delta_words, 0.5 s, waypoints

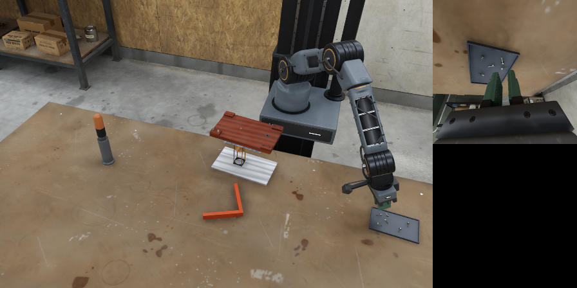R 531 915 786, 33 94 2, -9 1 100, 14. Base. Camera 979, 0 65 76, 100 0 0

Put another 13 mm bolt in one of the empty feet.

R right 21 down 31 near 2 tipaway 1 cw 1 B500500500
